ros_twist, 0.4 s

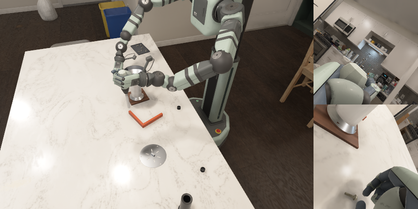R 609 -38 775, 6 0 -100, 51 86 3, 4, tips 14 28 90, 15 51 92, 5 37 62, -8 34 56. L 678 306 1081, 78 -60 15, -58 -80 -17, 0, tips 29 -49 89, 17 -31 66, 5 -29 63, -8 -25 60. Base. Camera 732 1052 1613, -23 -68 -70, -95 32 -1

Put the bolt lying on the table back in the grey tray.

right_twist: {linear: {x: -0.023, y: 0.013, z: -0.028}, angular: {x: 0.00, y: 0.00, z: 0.00}}
right_gripper: {position: 0.004}
right_thumb: {thumb_x: 0.000, thumb_y: 0.000, thumb_z: 0.000}
right_index: {index_x: 0.000, index_y: 0.000, index_z: 0.000}
right_middle: {middle_x: 0.000, middle_y: 0.000, middle_z: 0.000}
right_ring: {ring_x: 0.000, ring_y: 0.000, ring_z: 0.000}
left_twist: {linear: {x: 0.000, y: 0.000, z: 0.000}, angular: {x: 0.00, y: 0.00, z: 0.00}}
left_gripper: {position: 0.000}
left_thumb: {thumb_x: 0.000, thumb_y: 0.000, thumb_z: 0.000}
left_index: {index_x: 0.000, index_y: 0.000, index_z: 0.000}
left_middle: {middle_x: 0.000, middle_y: 0.000, middle_z: 0.000}
left_ring: {ring_x: 0.000, ring_y: 0.000, ring_z: 0.000}
cmd_vel: {linear: {x: 0.000, y: 0.000}, angular: {z: 0.000}}
